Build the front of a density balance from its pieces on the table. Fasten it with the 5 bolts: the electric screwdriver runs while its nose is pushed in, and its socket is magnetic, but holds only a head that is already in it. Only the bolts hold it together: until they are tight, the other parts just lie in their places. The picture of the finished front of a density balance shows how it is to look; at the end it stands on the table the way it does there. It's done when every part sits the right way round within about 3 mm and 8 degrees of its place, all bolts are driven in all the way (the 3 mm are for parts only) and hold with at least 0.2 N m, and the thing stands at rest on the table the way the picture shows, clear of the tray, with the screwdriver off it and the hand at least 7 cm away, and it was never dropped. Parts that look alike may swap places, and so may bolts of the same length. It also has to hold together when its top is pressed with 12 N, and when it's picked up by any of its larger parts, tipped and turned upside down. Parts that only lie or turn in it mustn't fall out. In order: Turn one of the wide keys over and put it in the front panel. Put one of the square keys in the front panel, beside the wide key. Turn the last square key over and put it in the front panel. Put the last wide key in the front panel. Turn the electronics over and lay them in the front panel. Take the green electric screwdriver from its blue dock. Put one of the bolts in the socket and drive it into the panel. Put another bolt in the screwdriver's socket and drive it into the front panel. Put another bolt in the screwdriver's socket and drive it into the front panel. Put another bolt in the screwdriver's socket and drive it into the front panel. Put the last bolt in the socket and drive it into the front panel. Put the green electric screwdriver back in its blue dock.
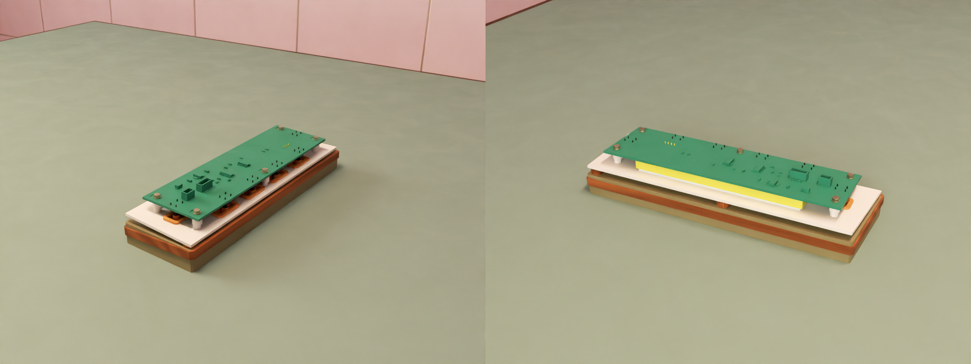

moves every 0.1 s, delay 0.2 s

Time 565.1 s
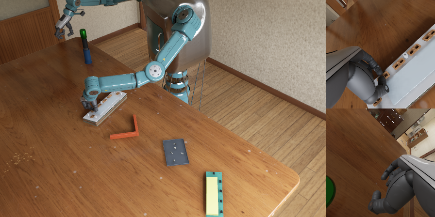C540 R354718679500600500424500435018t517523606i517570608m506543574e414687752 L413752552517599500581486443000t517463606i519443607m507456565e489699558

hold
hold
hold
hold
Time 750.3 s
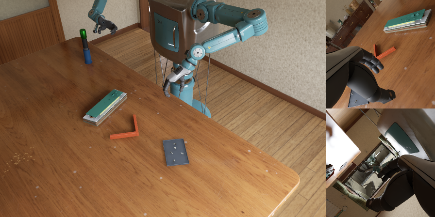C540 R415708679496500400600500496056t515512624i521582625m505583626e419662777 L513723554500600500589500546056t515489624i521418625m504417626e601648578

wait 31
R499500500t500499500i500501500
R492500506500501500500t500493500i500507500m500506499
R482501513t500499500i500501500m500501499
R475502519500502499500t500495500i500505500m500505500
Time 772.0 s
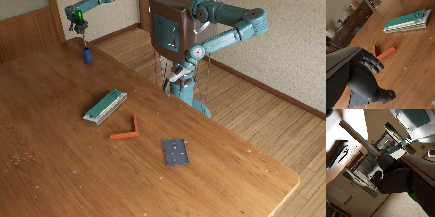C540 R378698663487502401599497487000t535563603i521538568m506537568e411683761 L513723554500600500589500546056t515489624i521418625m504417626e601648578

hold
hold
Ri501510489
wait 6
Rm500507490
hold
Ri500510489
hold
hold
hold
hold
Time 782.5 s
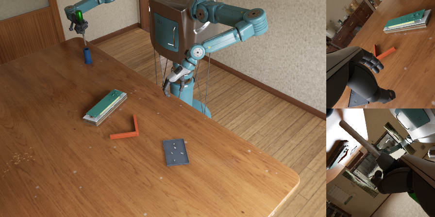C540 R378698663487502401599497487000t535563603i520538568m506537568e411683761 L513723554500600500589500546056t515489624i521418625m504417626e601648578

hold
hold
hold
Ri502510489m499507490
hold
hold
hold
hold
hold
Ri501510489m500507490
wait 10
Ri501510490
hold
hold
hold
hold
hold
hold
Rm501507490
hold
hold
Rm500507490
hold
hold
hold
hold
Ri501510489
hold
Rm499507490
hold
hold
hold
hold
hold
Rm500507490
hold
hold
hold
hold
hold
R500498500
R500495500
R500493500
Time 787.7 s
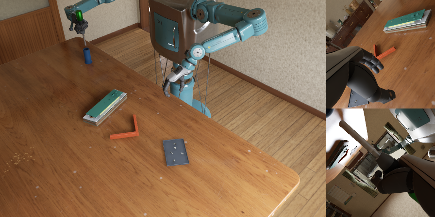C540 R378698663487502401599497487000t535564603i520538568m505537568e411683761 L513723554500600500589500546056t515489624i521418625m504417626e601648578

R500492500m501507490
R500494500
hold
Rm500507490
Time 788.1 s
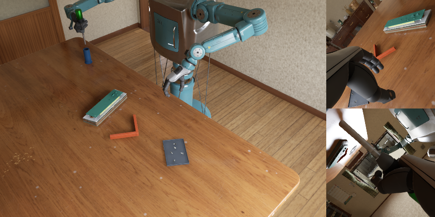C540 R378695663486502401599497486000t535564603i520538568m505537568e411682761 L513723554500600500589500546056t515489624i521418625m504417626e601648578

R501499500
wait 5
B502501501
Rm499507490 B509507508
B521516520
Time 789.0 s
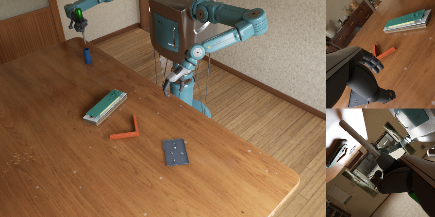C540 R378695663487502401599497486000t535564603i520538568m506537568e411682761 L513723554500600500589500546056t515489624i521418625m504417626e601648578

B533525530
B540530537
B542531538
Rm500507490 B539529535
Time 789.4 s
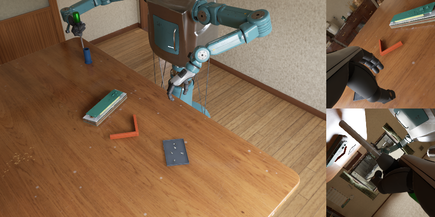C540 R378695645492502400600497492000t535564603i520538568m505537568e406682745 L519723544500600500586500550056t515489624i521418625m504417626e606648572

B530523528
B518514518
hold
hold
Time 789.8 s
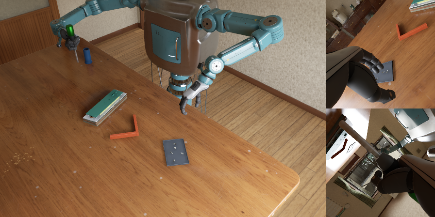C540 R381695607503502400600497503000t535564603i520538568m505537568e398682710 L532724522500600500581500559056t515489624i521418625m504417626e615648560

R499499503
hold
Rm501507490
hold
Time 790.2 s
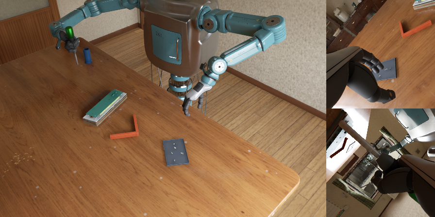C540 R382695605504502400600497504000t535564603i520538568m505537568e397682707 L533723521500600500580500560056t515489624i521418625m504417626e616648559

hold
Ri501509489
hold
Rm500507490
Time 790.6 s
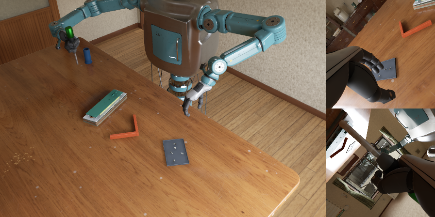C540 R382695605504502400600497504000t535564603i520538568m506537568e397682707 L533723521500600500580500560056t515489624i521418625m504417626e616648559

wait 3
Rm499507490
hold
Lt500502501i500498501m500503499
Lt500508501i498491501m500517491
Lt500516500i496483500m501532474
Lt500520498i495481498m502534459
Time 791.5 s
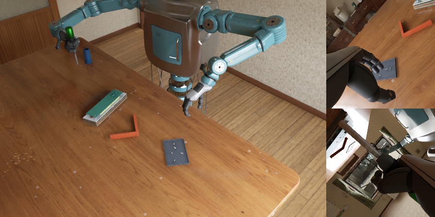C540 R382695605504502400600497504000t535563603i520538568m505537568e397682707 L533723521500600500580500560057t515490625i521416626m504419625e616648559

Lt500516498i496486498m501521460
Lm500508476
Rm500507490 Lm501503492
Lm500500496
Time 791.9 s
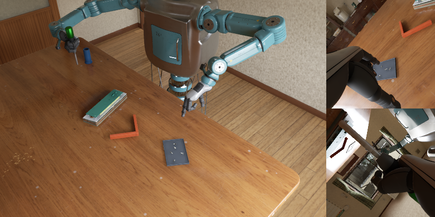C540 R382695605504502400600497504000t535563603i520538568m505537568e397682707 L533723521500600500580500560070t515511623i516395624m506456581e616648559

hold
hold
Rm501507490
hold
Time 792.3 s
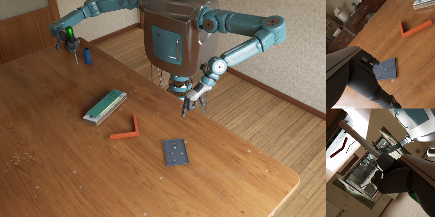C540 R382695605504502400600497504000t535563603i520538568m506537568e397682707 L533723521500600500580500560071t515512623i515396624m506456574e616648559

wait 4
Ri502510490
hold
R502498495501501498500m499507490 L498502496500497501500t500491501i500505501
R507496483502502495500 L493509487501490503500t500486501i500511501
R512494471502503491500 L489516477502482505500t500485500i500512501
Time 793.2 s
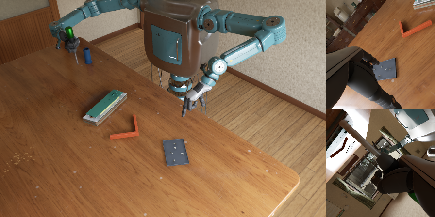C540 R382695605503502400600497503000t535563603i521538568m506537568e397682707 L533723520500600500580500561071t515512623i515396624m506456574e616648559

R517492462502504487500 L486522469503475506500t500488494i500508499e490590499
R520492457503505485500i501510489 L483524466503471507500t500489488i500508491
R520492456503506485500 L480524464503469507500t501489484i500510485
R520492455503506485500 L480525462503469507500t501491487i501510483
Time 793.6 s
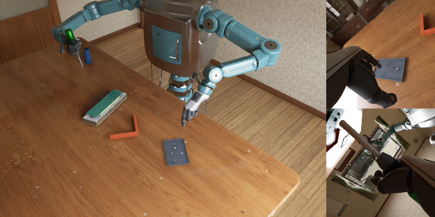C540 R387692591499504400598482499000t535563603i521538568m505537568e397685702 L528730510492600503559503581045t515494622i515410625m506456574e615674558

R521492454503506484500 L480525463502469507500t501489492i501509489
R522492454503506484500 L482525467502471506500t500490497i501510496
R522491455503506484500m500507491 L485523473502475505500t501488499i501510499
R521490455502506485500i501510489 L489518481501481504500i502512500
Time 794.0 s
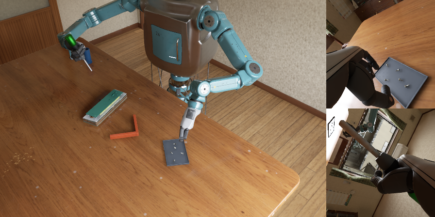C540 R396689572492509401591460489000t535564603i520538568m505537567e397691691 L520741494480598502517502599025t517481607i516424608m506456574e598699556

R521490454502505485500 L495509490499490502500i502511500
R520490454503505484500 L499502497t500497500i500505500
R521490455503506484500 Lt500496500i500504500
R521491458503506486500 Lt500501500i500502499
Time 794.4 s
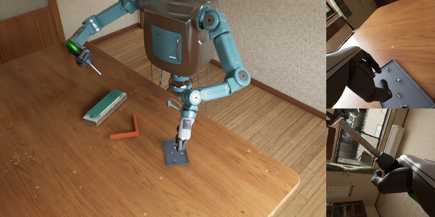C540 R404686555488514402581444482000t535564603i520538568m505537567e399696676 L516747487476597499495500600010t517471606i518436608m506456574e586708556

R518492464502505488500 L500500500500500500500t501497498i502510496m500500498
R513494473502503490500 Lt501489493i503516491m500500497
R507497486 Lt502482490i504519488m500500497
R502498497501501499500 Lt499503503i498493504m500500502
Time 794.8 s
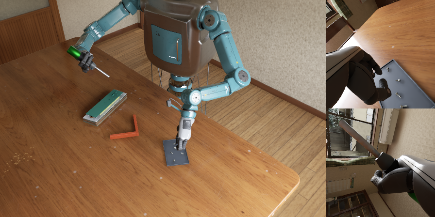C540 R413683536484521403564428474000t535564603i520538568m505537567e404698660 L516747487476597498495500600003t518468605i519444606m506456573e586708556

Rm501507491 Lt499504505
Lm500500502
R500500500 Lt500501501m500500501
hold
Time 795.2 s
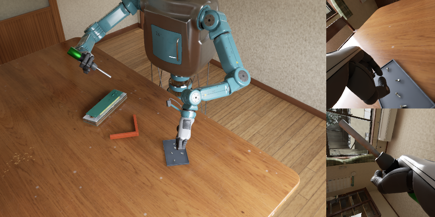C540 R414682534483522404562426473000t535564603i520538568m505537567e405698657 L516747487476597498495500600000t518465605i519445606m506456573e586708556

hold
Rm500507491
Ri500510490
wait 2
Rm500507491
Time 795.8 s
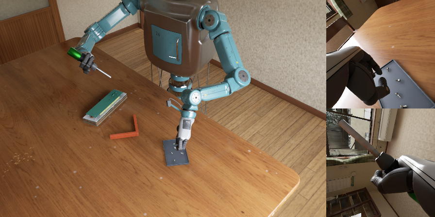C540 R414682534483522404562426473000t535564603i520538568m506537567e405698657 L516747487476597498495500600002t518466606i518440608m506456574e586708556

hold
Ri501509489
hold
Ri502509489
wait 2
Rm499507491
hold
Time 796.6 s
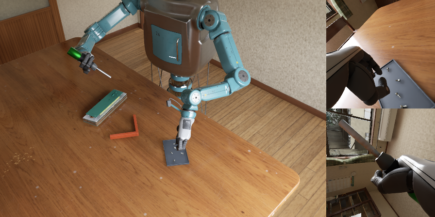C540 R414682534483522404562426473000t535564603i520538568m506537567e405698657 L516747487476597498495500600002t518466606i518440608m506456574e586708556

hold
hold
hold
hold
Rm500507491
hold
Rm501507490
hold
hold
hold
Rm500507491
hold
Ri501510490
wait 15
Rm499507491
hold
hold
hold
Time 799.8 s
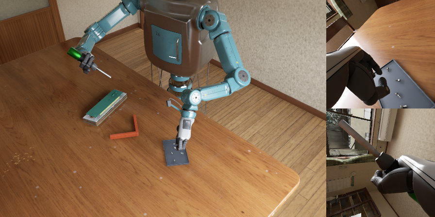C540 R414682534483522404562426473000t535564603i520538568m505537567e405698657 L516747487476597498495500600002t518466606i518440608m506456574e586708556

hold
hold
Rm500507492
hold
Rm501507491
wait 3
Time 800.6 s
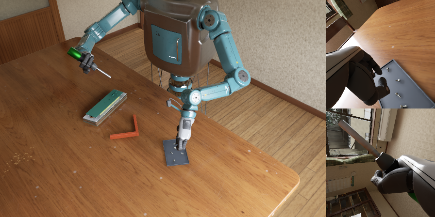C540 R414682534483522404562426473000t535564603i520538568m505537568e405698657 L516747487476597498495500600002t518466606i518440608m506456574e586708556

hold
hold
hold
Ri501509489
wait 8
Rm499507491
hold
hold
hold
L498502500500501500500
L495507500500503500500
Rm501507491 L493512500500504500500
L491514500500505500500
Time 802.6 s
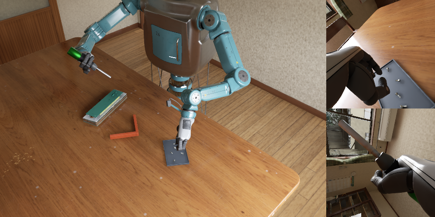C540 R414682534483522404562426473000t535564603i520538568m505537567e405698657 L516748487476597498495500600002t518466606i518440608m506456574e586708556

L490514499500505501500
L492514499500504500500
L494512500500502500500
L496509501500501500500
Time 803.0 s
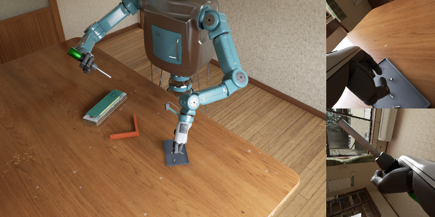C540 R414682534483522404562426473000t535564603i520538568m506537567e405698657 L512753487476597500502500600002t518466606i518440608m506456574e583709556

Rm500507490 L499507500
L500505500
L500503500
hold
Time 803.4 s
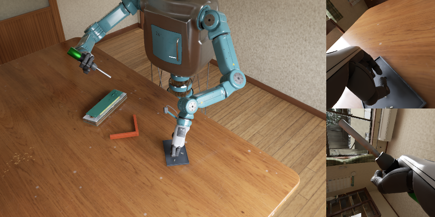C540 R414682534483522404562426473000t535564603i520538568m506537567e405698657 L510757487476597501504500600002t518466606i518440608m506456574e581711557

hold
L500500500
Rm500507491
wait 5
L500501500
hold
L500502500
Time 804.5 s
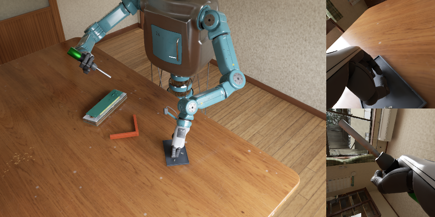C540 R414682534483522404562426473000t535564603i520538568m506537567e405698657 L510758487476597501504500600002t518466606i518440608m506456574e581711557

Ri501510490
L500501500
L500501500
L500502500
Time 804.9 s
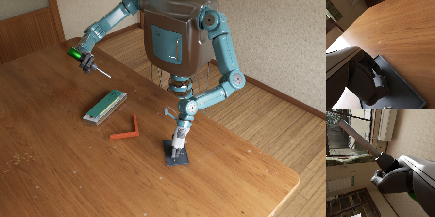C540 R414682534483522404562426473000t535564603i520538568m506537567e405698657 L510759487476597501504500600002t518465606i518440608m506456574e581711557

hold
L501503501
Lt500497500i500503500
Lt500495500i501505500
L500502500
Li501505500
Lt500499501i500504501
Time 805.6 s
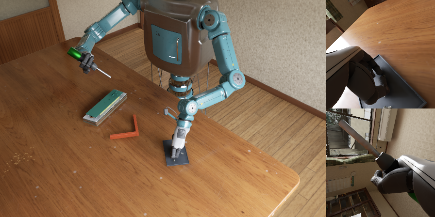C540 R414682534483522404562426473000t535564603i520538568m506537567e405698657 L510759487476597501504501600000t518463606i518443608m506457574e581711557

hold
Lt500498500i500502500
Lt500500499i500501499e493514510
Lt500498498i500503498m500500497
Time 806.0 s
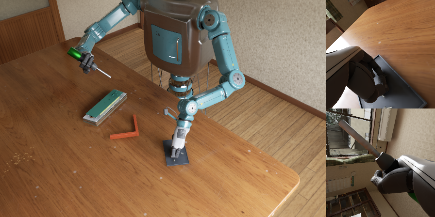C540 R414682534483522404562426473000t535564603i520538568m506537567e405698657 L510759487476597501504500600000t518461606i519447608m506457574e580711557

hold
L501502501t501497498i501504498m500500497
Lm500500497
Rm499508492 Lm500500497
